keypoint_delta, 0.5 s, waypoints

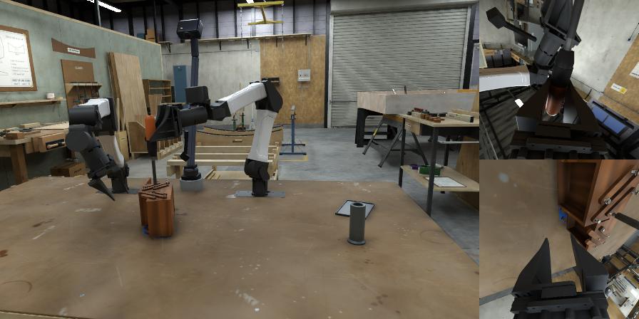R -368 301 961, 46 88 -10, 85 -41 33, 40. L -272 145 1005, -78 8 -62, 62 1 -78, 29. Camera 419, -1 21 98, 100 3 0

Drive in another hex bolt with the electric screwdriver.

R500500500500500500500500499 L500502500493501508505501492
